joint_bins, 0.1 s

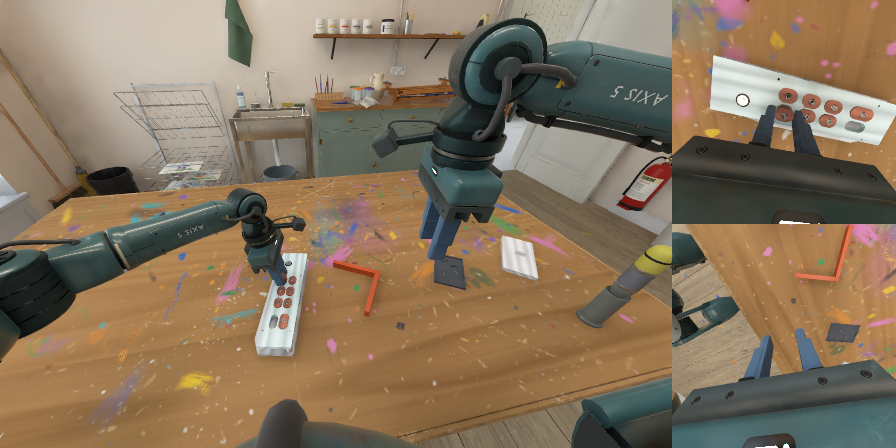R joints 120 54 -92 122 -63 99 -9, 342 -198 1043, 1 1 -100, 98 -20 1, 33. L joints 79 20 -88 74 -91 78 -47, 527 47 810, -4 -18 -98, -98 18 0, 25. Torso joints 321. Base. Camera 115 -16 1264, 79 -15 -60, -18 -98 0

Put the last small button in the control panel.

128 128 128 128 128 128 128 76 130 125 125 128 124 131 133 0 128 128 128 128
